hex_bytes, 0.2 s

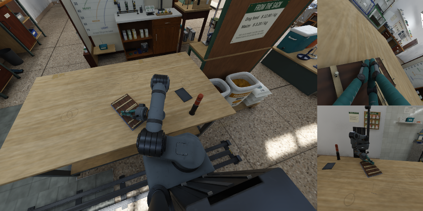R -273 708 412, -93 30 22, -29 -95 7, 5. Base. Camera 754, 0 83 56, 100 0 0

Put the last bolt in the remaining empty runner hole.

8007E8808800800800FFF800800800
